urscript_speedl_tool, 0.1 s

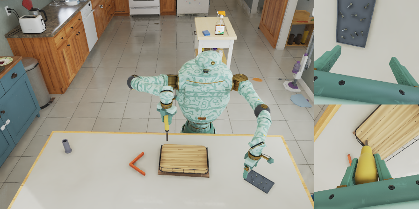R 20 1011 1164, 0 100 0, 83 0 -56, 34. L 489 1198 929, 0 100 0, -70 0 -71, 106. Base. Camera 1305, -2 60 80, 100 4 0

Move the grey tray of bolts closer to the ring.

speedl(in_tool([0.000, 0.000, 0.000, 0.00, 0.00, 0.00]), a=5) # right
rq_move(254) # right
speedl(in_tool([0.000, 0.000, 0.000, 0.00, 0.00, 0.00]), a=5) # left
rq_move(9) # left
set_base([0.000, 0.170, -0.01])
